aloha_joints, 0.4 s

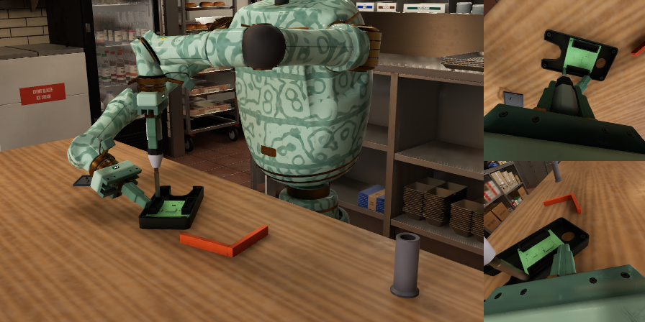R joints 75 13 -82 46 -65 78 -120, 566 28 798, -23 87 -44, 97 26 0, 0. L joints 108 8 -96 86 128 -103 64, 500 -17 921, 1 0 -100, 71 71 0, 33. Torso joints 243. Base. Camera 1209 1150 1266, -61 -74 -28, -76 64 -2
[1.878, 0.142, -1.670, 1.499, 2.231, -1.799, 1.123, 0.30, 1.307, 0.223, -1.426, 0.797, -1.126, 1.364, -2.092, 0.00, 0.243, 0.000, 0.000, 0.000]

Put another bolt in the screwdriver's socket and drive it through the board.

[1.985, 0.135, -1.647, 1.470, 2.375, -1.877, 1.137, 0.21, 1.308, 0.221, -1.432, 0.791, -1.134, 1.357, -2.087, 0.00, 0.243, 0.000, 0.000, 0.000]
